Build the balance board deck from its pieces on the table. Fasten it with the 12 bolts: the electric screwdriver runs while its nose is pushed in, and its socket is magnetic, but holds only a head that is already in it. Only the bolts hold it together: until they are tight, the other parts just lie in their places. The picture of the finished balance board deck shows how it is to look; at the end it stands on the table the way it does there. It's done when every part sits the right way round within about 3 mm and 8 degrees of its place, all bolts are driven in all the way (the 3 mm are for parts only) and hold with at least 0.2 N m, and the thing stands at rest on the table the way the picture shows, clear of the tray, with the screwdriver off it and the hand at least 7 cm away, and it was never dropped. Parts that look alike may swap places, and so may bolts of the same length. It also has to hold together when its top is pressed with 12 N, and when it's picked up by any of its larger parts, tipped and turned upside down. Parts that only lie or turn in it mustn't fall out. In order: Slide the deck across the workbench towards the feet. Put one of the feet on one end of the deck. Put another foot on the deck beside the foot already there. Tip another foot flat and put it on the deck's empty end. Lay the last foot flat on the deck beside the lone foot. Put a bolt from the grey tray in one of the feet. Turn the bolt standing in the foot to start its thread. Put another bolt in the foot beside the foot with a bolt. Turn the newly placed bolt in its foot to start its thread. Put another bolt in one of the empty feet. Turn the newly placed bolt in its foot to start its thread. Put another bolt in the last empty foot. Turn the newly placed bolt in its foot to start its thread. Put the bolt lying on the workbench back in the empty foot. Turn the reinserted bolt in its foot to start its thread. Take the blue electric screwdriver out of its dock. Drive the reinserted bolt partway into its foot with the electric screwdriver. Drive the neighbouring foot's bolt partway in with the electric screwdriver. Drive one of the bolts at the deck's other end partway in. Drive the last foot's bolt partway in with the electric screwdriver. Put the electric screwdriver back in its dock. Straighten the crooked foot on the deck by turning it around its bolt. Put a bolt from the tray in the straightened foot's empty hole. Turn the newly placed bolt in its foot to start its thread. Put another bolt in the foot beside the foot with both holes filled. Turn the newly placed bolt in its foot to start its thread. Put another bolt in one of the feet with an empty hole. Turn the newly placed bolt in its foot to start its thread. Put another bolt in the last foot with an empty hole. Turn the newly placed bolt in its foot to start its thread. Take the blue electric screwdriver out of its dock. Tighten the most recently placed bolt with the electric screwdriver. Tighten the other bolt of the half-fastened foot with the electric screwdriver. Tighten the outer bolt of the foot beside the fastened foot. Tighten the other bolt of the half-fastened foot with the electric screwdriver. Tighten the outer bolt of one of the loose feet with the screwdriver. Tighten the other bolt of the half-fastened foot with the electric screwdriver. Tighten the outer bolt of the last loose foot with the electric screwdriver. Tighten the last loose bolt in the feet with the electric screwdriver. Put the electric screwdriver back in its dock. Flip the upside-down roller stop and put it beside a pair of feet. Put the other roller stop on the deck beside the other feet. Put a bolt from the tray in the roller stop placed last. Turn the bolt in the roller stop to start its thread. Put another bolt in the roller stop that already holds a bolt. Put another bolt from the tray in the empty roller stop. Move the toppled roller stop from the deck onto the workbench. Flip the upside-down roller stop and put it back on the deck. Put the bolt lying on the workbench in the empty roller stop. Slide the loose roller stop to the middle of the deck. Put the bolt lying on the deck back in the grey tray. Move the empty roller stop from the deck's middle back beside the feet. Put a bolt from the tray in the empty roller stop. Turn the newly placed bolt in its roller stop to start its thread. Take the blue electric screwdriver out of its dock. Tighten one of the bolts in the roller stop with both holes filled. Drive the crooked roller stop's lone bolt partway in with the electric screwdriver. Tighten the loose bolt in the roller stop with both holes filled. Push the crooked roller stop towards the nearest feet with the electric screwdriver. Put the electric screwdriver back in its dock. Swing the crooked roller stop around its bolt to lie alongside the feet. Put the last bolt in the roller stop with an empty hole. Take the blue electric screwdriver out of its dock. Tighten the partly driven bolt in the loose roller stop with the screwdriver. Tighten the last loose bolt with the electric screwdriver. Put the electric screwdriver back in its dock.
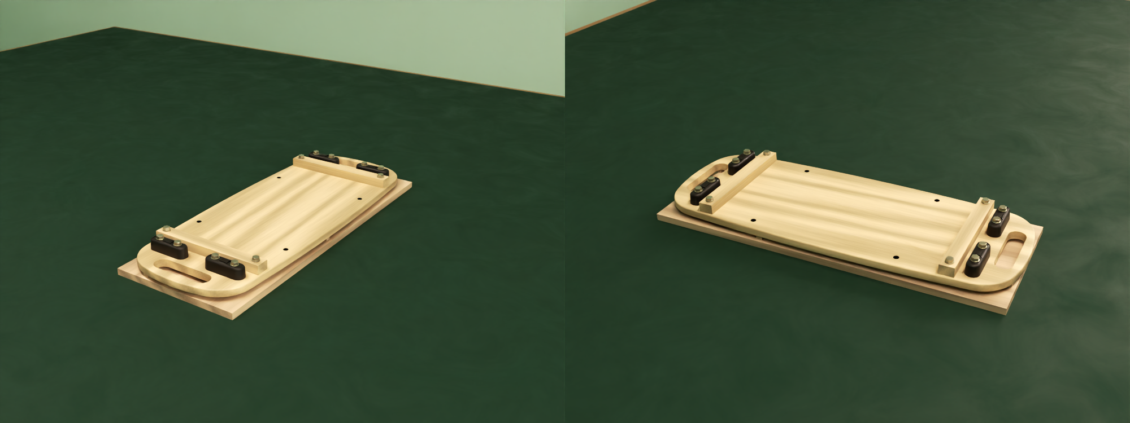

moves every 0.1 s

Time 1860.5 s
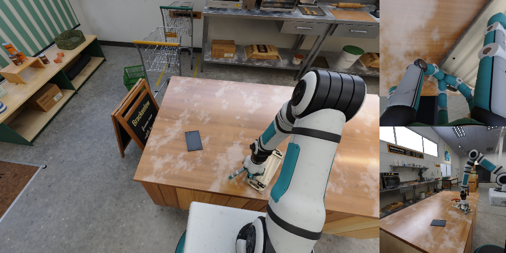C551 R582716342505600494543493410003t500491632i610464632m507508633r494507633l391465633e570556317

Rt500495501i502500498m502503500r498504500l498499498
R500497499500492501500t500491501i503499497m504507500r495507501l496499497
R500496499499473502500t500491501m504507501r495507501l496499496
R501492499498461502500t500494500m503505500
R501488499498456502500t500499500i504499496m501500500r500501500
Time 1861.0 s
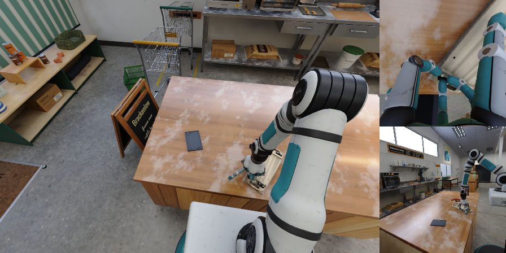C551 R582714342505600494561492421019t500482633i610464631m510514633r490514633l388464630e570555315

R503485495499458503500t500498500i503499497m502502500r499502500
R507484490500463504500t500497500m502503500r498504500
R511484486501467504500i503499497
R513485484502470504500
R511488486503476503500t500499500m501501500r499501500
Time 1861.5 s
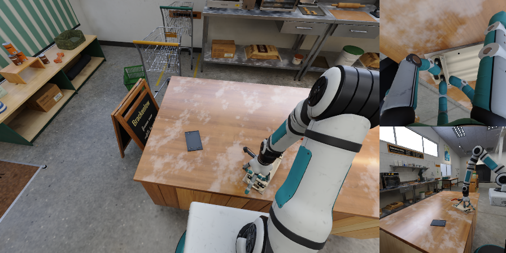C551 R585707337503600497596497472026t500479633i611464631m512517633r488517633l387464629e572547306

R508492490502484502500
R505495494501490501500
hold
hold
hold
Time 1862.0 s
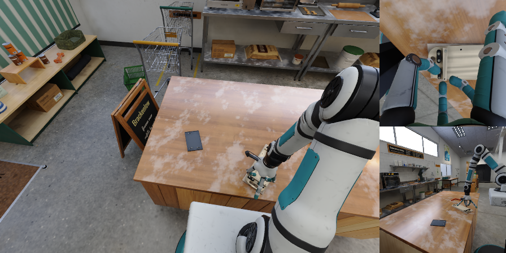C551 R588704334500600500600500493028t500478633i612464630m513518633r487518633l387463629e573545303

hold
hold
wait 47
R493500505500501500500t500501500i501500499m499499500r500499500
R478501519500503500500t500505498i499500500m497497498r502496498l502500502
R466502530500504500500t500509494i497501503m495493495r505493495l504501504
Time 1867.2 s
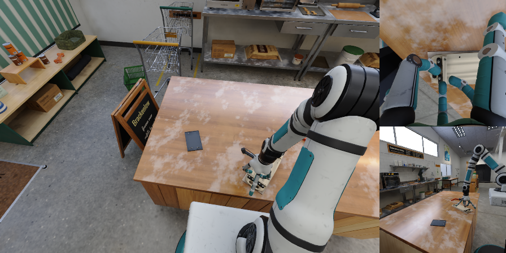C551 R582705340500600500600500490023t500481632i610464632m511516632r488516632l388463629e570546305

R461502534500505500500t500511492i495502504m494491493r507491493l506502505
R461501535500505501500t500497502i503499497m501501502r499501502l499500499
R461500534500505501500m503504504r497504504
R461499534501505501500i506498494
R461500535501505501500
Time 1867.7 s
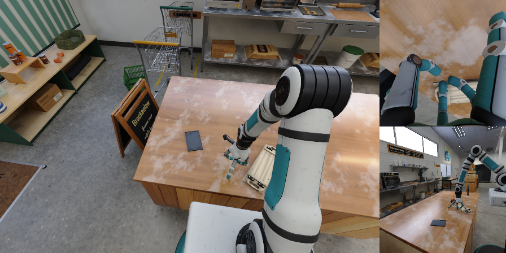C551 R563705357500600500598500482022t500481632i611464631m511515632r489515632l388464630e558550313

R461501535500506501500i502499498
R460501535500506500500
R461501535501505500500
R462501534501505501500
R462501534501505501500
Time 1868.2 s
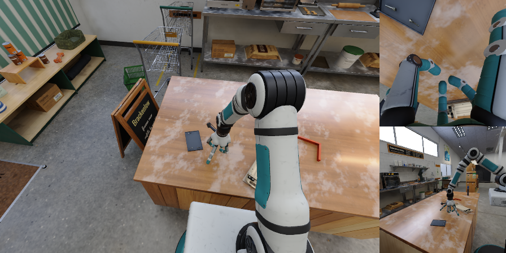C551 R539706378500600500596500471023t500480633i613463629m512516632r488516633l388464629e546558321

R461501534501505501500
R460501533500505501500
R460501533500505500500
R461501534501505500500
R461502535501505501500
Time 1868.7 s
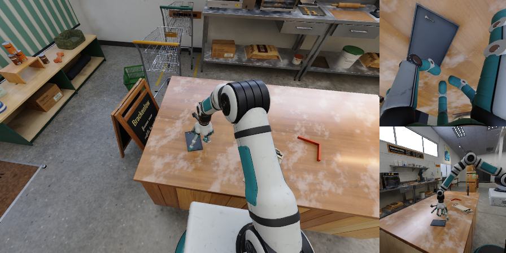C551 R517707397500600500592500462023t500480633i613463629m512516632r488516633l388464629e534569328

R464505532501504501500
R469511528
R475515523501501500500
R480516517
R485514512
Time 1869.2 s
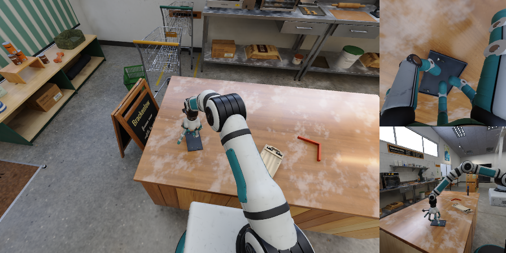C551 R502715410500600500591499458023t500480633i613463629m512516632r488516633l388464629e527586334

R490509508
R496504505
R499500502
hold
hold
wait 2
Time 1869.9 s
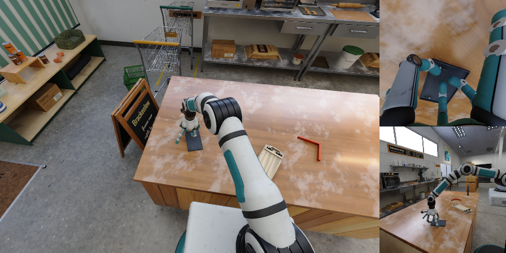C551 R500717412500600500591500459023t500480633i613463629m512516632r488516633l388464629e525591335

R501501499
R501507499500501501500
R501511499
R501509500
R502506499500500500500
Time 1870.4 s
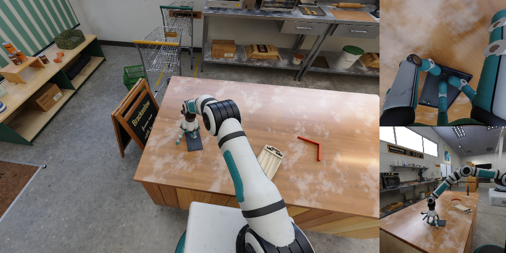C551 R500721412499600500591501458023t500480633i613463629m512516632r488516633l388464629e525594336

R505503498
R507501497
R507501496
R507500496
R507500496
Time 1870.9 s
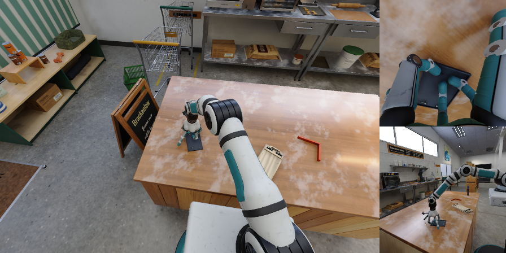C551 R504722411499600500591501458023t500480632i613463629m512516632r488516632l388464629e526594336

R506498497
R504494497
R502490498
R501486500
R500487500
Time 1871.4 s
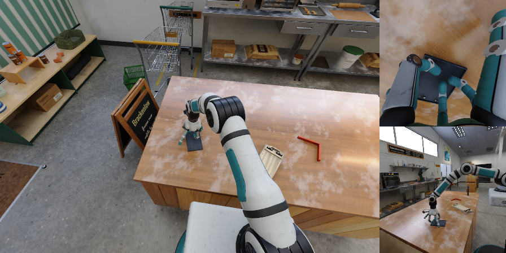C551 R505718411499600500591501458023t500480632i613463629m512516632r488516633l388464629e527590335

R500492499
hold
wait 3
R501495499
R501485499
R500479499500496500500t500503500m498498500r502498500
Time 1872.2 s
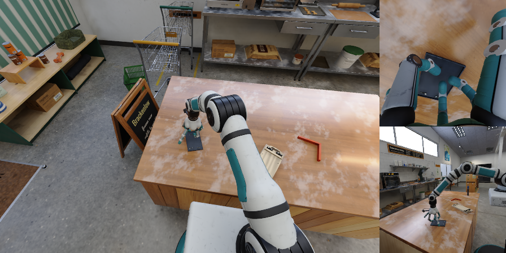C551 R505716410499600500591500458023t500480633i613463629m512516632r488516633l388464629e527587334

R499479498500487500500t500502499i499500501m499499499r501499499
R499485498500476500500t500507495i496501504m496494496r504494496l503501503
R499492498500467500500t500513490i494502505m492489491r508489491l505501504
R499497498500462500500t500515489i494502505m491488490r509488490l506502505
R499499498500460500500t500510494i494502505m494492493r506492493l506502505
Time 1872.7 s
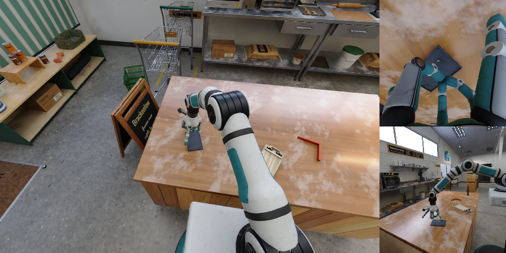C551 R504708410500600500600500497005t500490626i609464633m507509628r493508628l391464632e527583333

R499503498500466500500t500491508i505499496m503506506r497507506l495499496
R500511498500479500500l494498495
R501515498500490500500t500491507
R501511499500496500500t500496503
R500506499500498500500
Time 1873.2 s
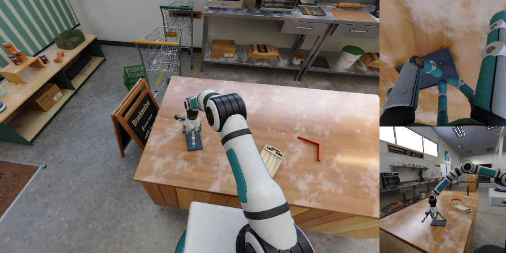C551 R503714410500600500592500539015t500484632i612464630m509512633r490512632l388464630e527587334

hold
hold
R501498499
hold
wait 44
R500500499500498501500
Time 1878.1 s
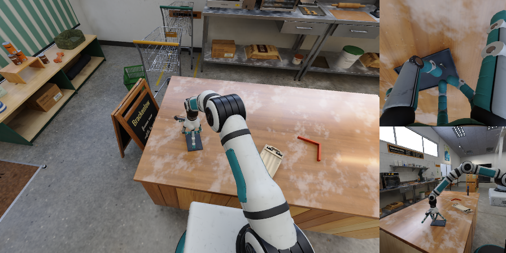C551 R503714410500600500592500540016t500484632i612464630m510513633r490513632l388463629e527587334

R495507499501493501500
R491513499501490500500
R492514498500491500500
R497511498500495500500
R500508499
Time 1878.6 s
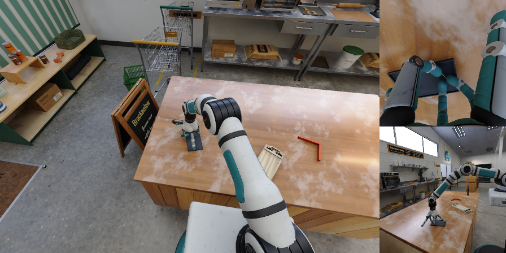C551 R500720409500600500586500552016t500483632i612464630m510513633r490513632l388463629e525592335

R501506499
hold
hold
Rm500501500
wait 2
Rt500502500m499499500r502499500
Rt500504500m498496500r503497500
Rt500504500r503496500
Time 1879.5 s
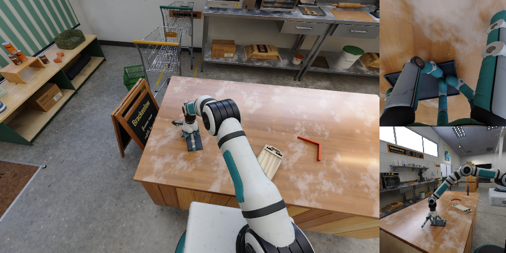C551 R500722410500600500586500552013t500486632i612464630m508512632r492512632l387463629e525593336

Rt500504500m498496500r503496500
Rt500501499m499499499r501499499l501500501
R500496498t500502499i497501503m499499499r501499499l505502505
R501493498i495502505l506502505
R501490499t500502499i494502505m498499499r501498499l506502505
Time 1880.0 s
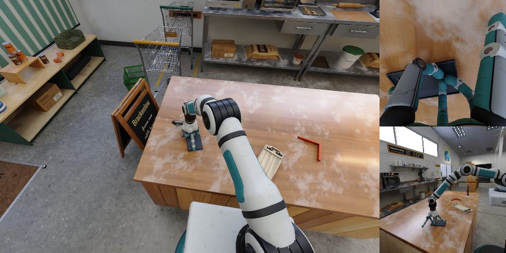C551 R500721409500600500586500552006t500489631i610464632m508509632r493509632l390464632e525592335

R502491500i495501504l505502504
R501494499i496501503l506502505
Ri495501503m498499499r502499499l506502505
Rr502500499l505502504
R501499499i496501503l502501501
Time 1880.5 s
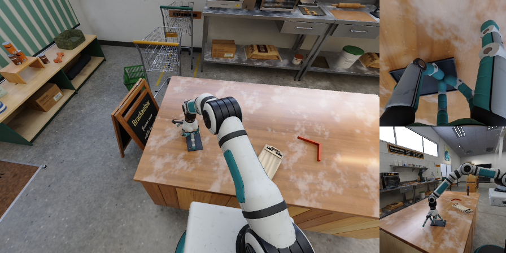C551 R500719409500600500586500552005t500490631i602467638m507508632r493508632l398467639e525590335

Ri495502503
R501498499
R502490497i498501501l502500501
R505479494l502500501
R512471489t500500501i502499499r502501500l501500500
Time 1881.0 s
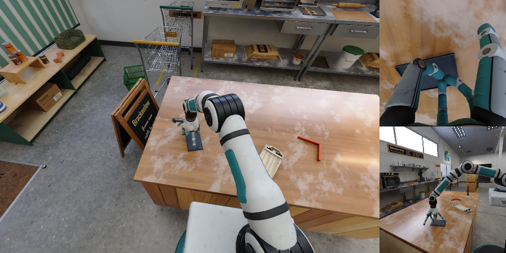C551 R501715408500600500586500552005t500490631i598468640m507508632r493508632l400468639e526586333

R520469483500502501500i503499498l499500499
R528476475501508502500l498499499
R535486467502515503500i503499498m499500500r501500500l497499499
R540494463502519505500l498499499
R541497462502520506500l499500499
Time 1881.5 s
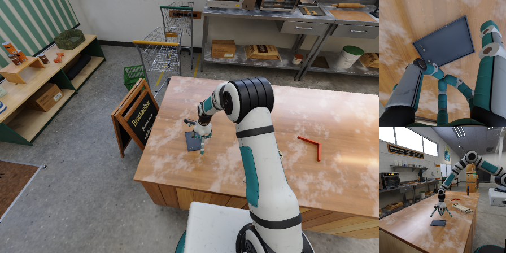C551 R519705393494600504595505531005t500490632i602467638m507509632r493508632l398467638e535566326

R542499462502521506500m498499499r501499499l498500498
R543500462502521506500i501500499l499500499
R542500462501521506500
R541499461500520506500
R538499464501518507500
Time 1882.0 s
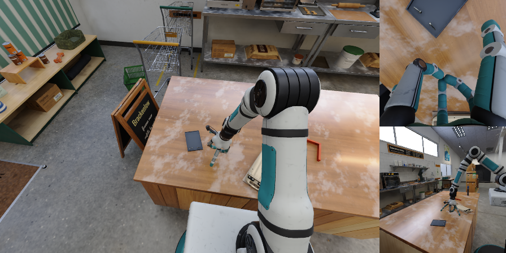C551 R541705373485598511598516493005t500490632i603467637m507508632r493508632l397467637e549554318

R534499467502515508500
R531500470502513509500
R528500472503511509500
R527500474503509509500
R529500474504508511500
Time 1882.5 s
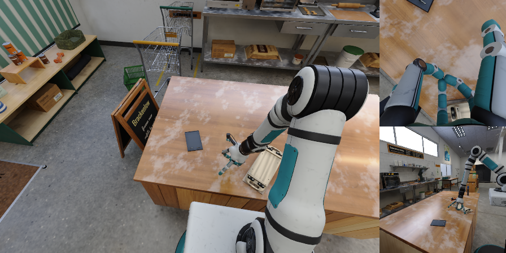C551 R556705358472594521591533474005t500490632i603467637m507508632r493508632l397467637e564550312

R534499471506508514500
R538499467507509516500
R538500463506509517500
R537502461506509517500
R538502463505509518500
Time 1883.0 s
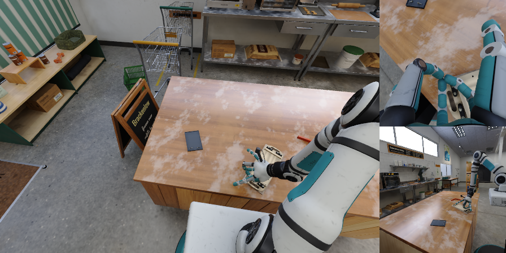C551 R575705340450578538570562465005t500490632i603467637m507508632r493508632l397467637e591555304

R538501464505508518500
R538501465504507516500l499500500
R537501466503505514500
R532502471501503509500
R525503476l499499499
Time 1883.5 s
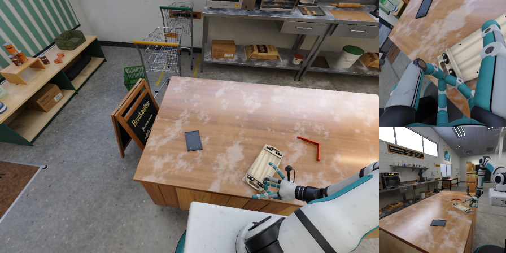C551 R594706324437562548550579463005t500490632i603467637m507508632r493508632l396466637e616566287

R517503484l498499498
R510502491
R504501496500500500500l500500499
R501500499l502501501
hold
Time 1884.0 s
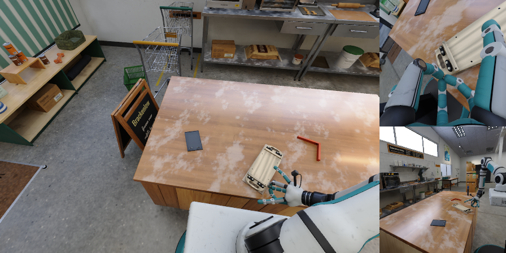C551 R598707320437562548549579463005t500490632i603467637m507508632r493508632l396466636e619568283

hold
hold
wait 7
R499500504
R498501515
R497503522
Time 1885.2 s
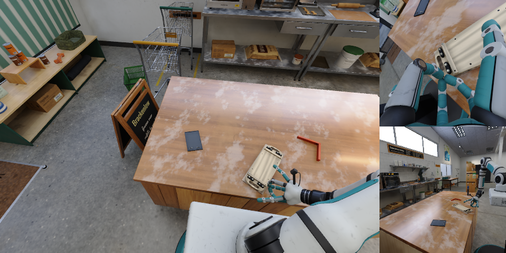C551 R598707322437562548549579463005t500490632i603467637m507508632r493508632l396467636e618568285

R497505519
R497508511
R499511504
R499511500
R499506499
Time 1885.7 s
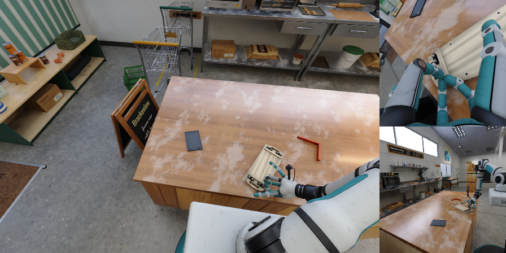C551 R597711329437562547549579463005t500490632i603467637m507508632r493508632l396467636e619573290

hold
hold
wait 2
R500500499
R500501499
R500502499
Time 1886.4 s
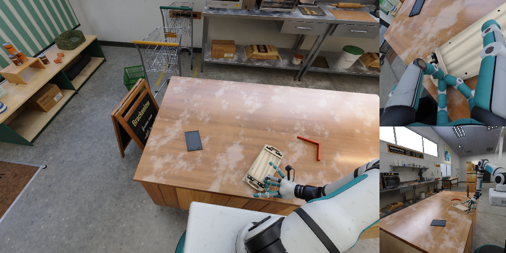C551 R597713328437562548549579463005t500490632i603467637m507508632r493508632l396467636e619574290

R499502500
R499502500
hold
hold
hold
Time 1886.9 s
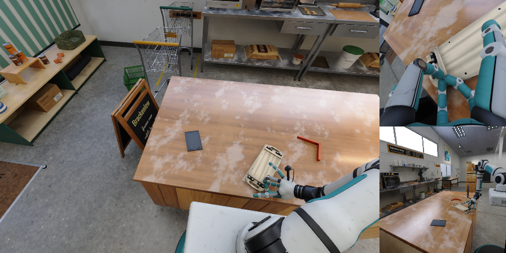C551 R597714329437562548549579463004t500490632i603467637m507508632r493508632l396467636e620575290

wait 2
Ri501499499
R499499499500500501500t500499500i505498497m500501500r501501500l496499497
Rt500497501i507498495m501502501r500502501l493498495
Ri508498494m501503501r499503501l493497494
R500499499l494498495
R501499498t500499500
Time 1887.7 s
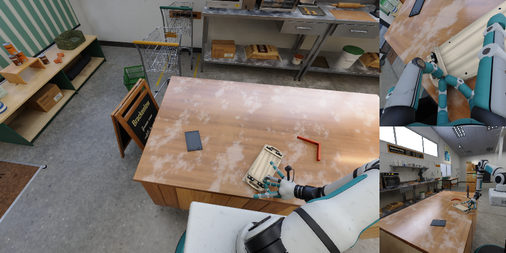C551 R597713329437561548549579463009t500487633i610465632m507510633r493510633l390464632e620575290

hold
R501500498i501499499
hold
hold
R500499499t500498500m501502500r499502500
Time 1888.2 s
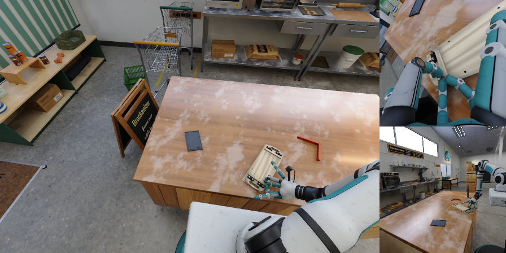C551 R598714328437561548549579463010t500487633i612463630m508511633r492511633l387464629e620575290

hold
R500499499
Rm501501500
R499498499t500498500m502502500r499501500
R499497500m502503500
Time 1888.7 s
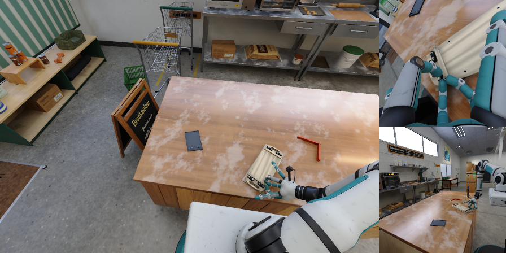C551 R598713328437561548549579463015t500485633i612463630m509512632r491512633l387464629e620575290

R500497500t500497500m502503500r498502500
R499497500r499502500
R499497499t500498500m501502500r498503500
R499496499t500498500
R499494499m501501500
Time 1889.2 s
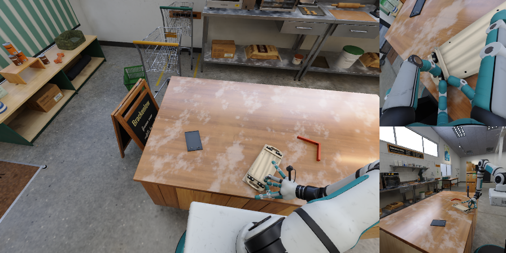C551 R598712328437561548549579463022t500481633i612463630m511516632r489515633l387464629e620573289

R499492500
R499490500
R500488500
R500489496
R499492489
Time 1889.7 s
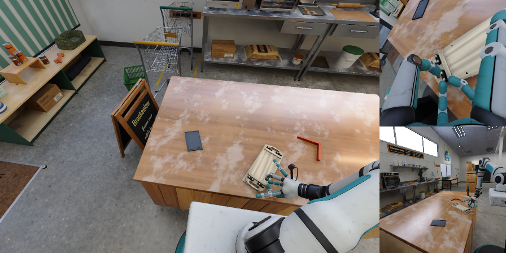C551 R598707327437561548549579463024t500480633i612463630m512516632r488516633l387464629e617569288

R499496483
R499499481
R499500484
R499499491
hold
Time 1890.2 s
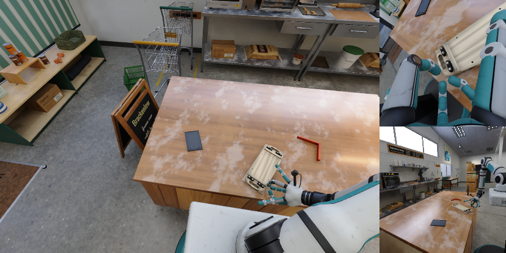C551 R598706320437561548549579463024t500480633i612463630m512516632r488516633l387464629e619568283

hold
hold
hold
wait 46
R497500501500499499500
R482500512501493491500
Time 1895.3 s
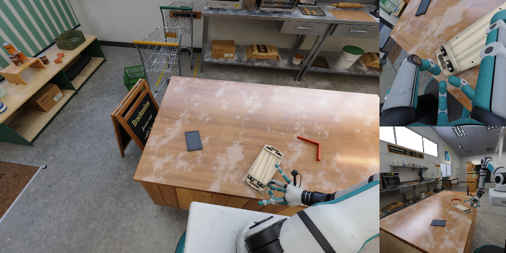C551 R597706320437561547549579463024t500480633i612463629m512516632r488516633l387464629e619568283

R465499525503487482500
R454498532503483479500
R452498532502482479500
R455497529501481480500
R457496527501481481500
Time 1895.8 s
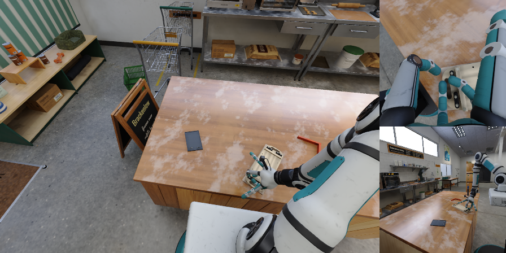C551 R578706334448579534579559484024t500480633i612463629m512516632r488516633l387464629e595556302

R458497528501480483500
R458498530500479484500
R458497531501475483500
R455497530503471484500
R456497530505467485500
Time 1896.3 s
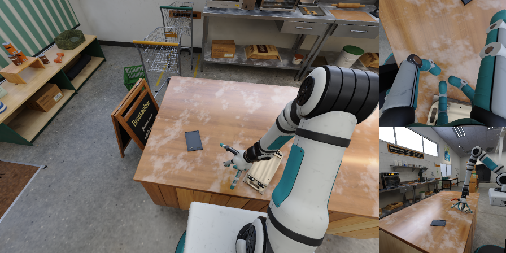C551 R553706351468593515592527528024t500480633i612463629m512516632r488516633l387464629e565550311

R458498530505464486500
R460497529505463487500
R463497526505464488500
R464498524503464489500
R461499525502462489500
